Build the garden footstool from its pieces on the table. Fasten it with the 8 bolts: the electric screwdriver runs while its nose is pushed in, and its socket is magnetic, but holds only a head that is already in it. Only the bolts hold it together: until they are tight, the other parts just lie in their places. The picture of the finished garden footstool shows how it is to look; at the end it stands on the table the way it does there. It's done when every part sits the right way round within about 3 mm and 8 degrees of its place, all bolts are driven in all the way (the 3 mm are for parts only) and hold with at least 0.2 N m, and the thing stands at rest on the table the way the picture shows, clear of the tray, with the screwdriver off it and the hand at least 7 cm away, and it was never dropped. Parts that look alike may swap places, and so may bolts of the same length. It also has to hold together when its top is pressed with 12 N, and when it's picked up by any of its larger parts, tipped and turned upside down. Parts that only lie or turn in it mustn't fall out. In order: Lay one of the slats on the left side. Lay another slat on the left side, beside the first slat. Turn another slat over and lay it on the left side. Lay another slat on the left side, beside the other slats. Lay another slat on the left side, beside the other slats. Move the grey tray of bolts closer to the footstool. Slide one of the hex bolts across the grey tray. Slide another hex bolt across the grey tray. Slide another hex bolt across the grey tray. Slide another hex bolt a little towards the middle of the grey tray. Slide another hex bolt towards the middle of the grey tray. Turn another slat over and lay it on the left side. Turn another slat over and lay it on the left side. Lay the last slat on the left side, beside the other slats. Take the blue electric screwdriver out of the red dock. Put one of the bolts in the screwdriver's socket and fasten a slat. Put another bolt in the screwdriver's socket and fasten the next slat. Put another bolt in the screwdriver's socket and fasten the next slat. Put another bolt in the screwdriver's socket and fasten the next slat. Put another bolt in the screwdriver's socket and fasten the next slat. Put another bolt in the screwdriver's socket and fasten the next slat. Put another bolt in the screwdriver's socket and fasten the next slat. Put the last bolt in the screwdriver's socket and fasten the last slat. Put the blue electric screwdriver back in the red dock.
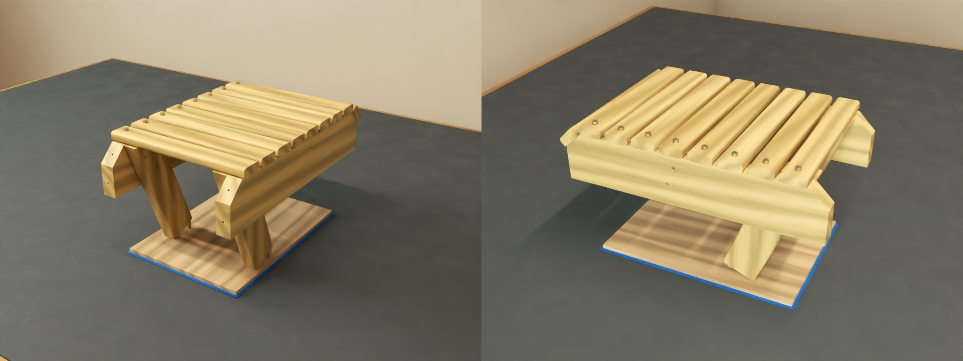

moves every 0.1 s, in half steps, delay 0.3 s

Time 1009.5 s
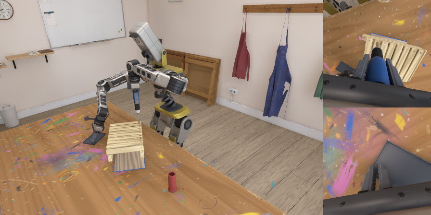C525 R368713584454587481462500592009e382644662 L455637565499600499513499401036e511599523

hold
R498502500502500500497
hold
R500502500500500500500
R500502500500500500508
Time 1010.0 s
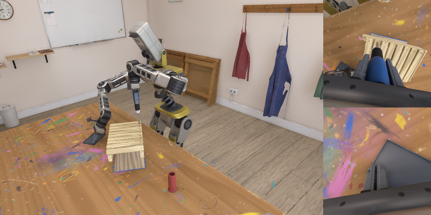C525 R368716583449584479462500592003e382646662 L455638565499600499513499401036e511600523

L500508500
hold
hold
L500508500
L500510500
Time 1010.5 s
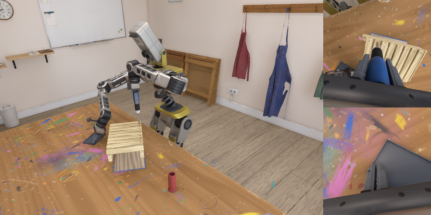C525 R368716583449584479462499592002e382646661 L455638565499600499513499401036e511600523

hold
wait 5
R500500502
R502498506
R503496512
R503496510
